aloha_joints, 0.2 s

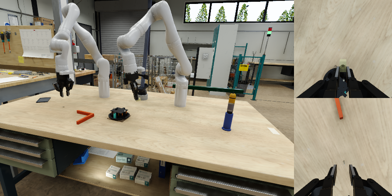R joints -43 31 -40 117 32 44 50, 407 -429 111, -2 -4 -100, 92 -39 0, 30. L joints 47 33 12 95 -2 63 25, 404 80 146, -9 17 -98, 87 49 0, 15. Camera 1278 377 410, -93 -24 -29, -26 96 3
[0.820, 0.577, 0.213, 1.651, -0.037, 1.099, 0.444, 0.18, -0.750, 0.535, -0.700, 2.046, 0.556, 0.767, 0.871, 0.36]

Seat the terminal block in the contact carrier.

[0.823, 0.580, 0.166, 1.637, -0.012, 1.057, 0.540, 0.00, -0.825, 0.579, -0.713, 2.076, 0.611, 0.705, 1.008, 0.36]
